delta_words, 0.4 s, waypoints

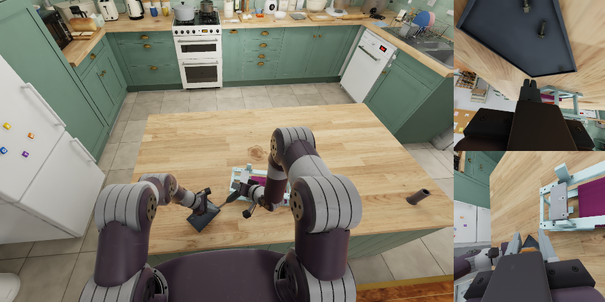R 50 766 439, -48 64 60, 83 55 7, 35. L -59 915 398, 66 75 5, -9 0 100, 2. Base. Camera 955, 0 76 64, 100 0 0

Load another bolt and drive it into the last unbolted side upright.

R left 3 down 2 tipleft 1 close 10 L right 1 up 2 away 1 tipaway 0 close 2 B500500500
